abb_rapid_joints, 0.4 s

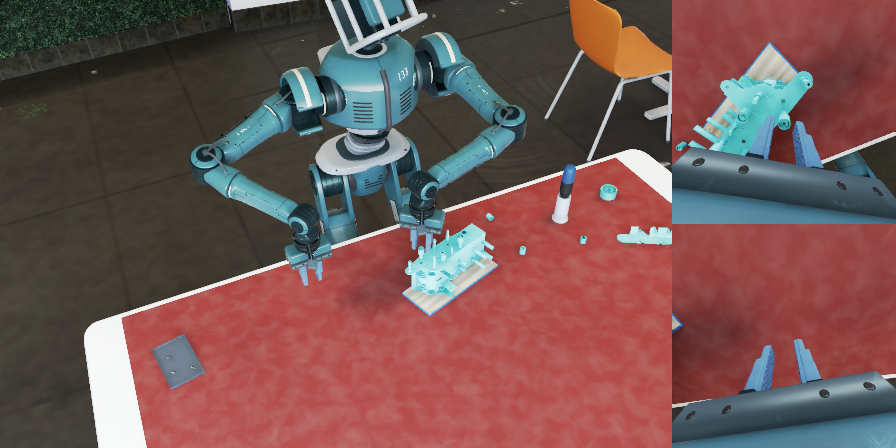R joints 75 70 -90 109 -100 79 37, 409 -342 142, 0 0 -100, 5 -100 0, 29. L joints 84 9 -98 88 -96 80 38, 431 -32 151, 1 -1 -100, -66 -75 0, 27. Torso joints 430. Base. Camera 1616 -639 1454, -71 22 -67, 36 93 -7
T_ROB_R: MoveAbsJ [74.9,70.0,-89.6,108.9,-99.5,78.7,36.9], vmax, fine, tool0;
T_ROB_R: g_MoveTo 29.0;
T_ROB_L: MoveAbsJ [83.5,9.2,-97.6,87.9,-96.1,80.3,38.1], vmax, fine, tool0;
T_ROB_L: g_MoveTo 27.0;
Set_torso [429.8];
Set_base [0.0,0.0,0.0];

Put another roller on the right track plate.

T_ROB_L: MoveAbsJ [85.2,18.6,-95.0,96.1,-90.6,83.9,42.4], vmax, fine, tool0;
